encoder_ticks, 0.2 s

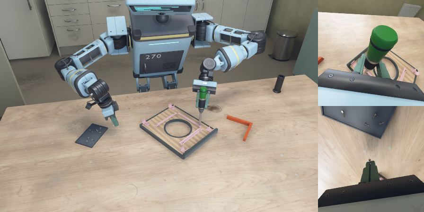R joints 95 60 -64 101 89 -85 -54, 515 -308 64, 2 26 -97, -100 -2 -3, 2. L joints 126 44 -105 123 -149 54 -102, 574 101 153, 75 -35 -56, -42 -91 -1, 31. Torso joints 347. Base. Camera 1480 -264 876, -79 14 -60, 18 98 -1
3125,2729,1317,3199,3057,1083,1438,2,3482,2550,856,3452,352,2663,890,31,347,0,0,2048

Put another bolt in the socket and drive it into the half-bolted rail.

3122,2713,1316,3206,3068,1110,1670,0,3475,2548,854,3447,346,2659,893,0,349,0,0,2048
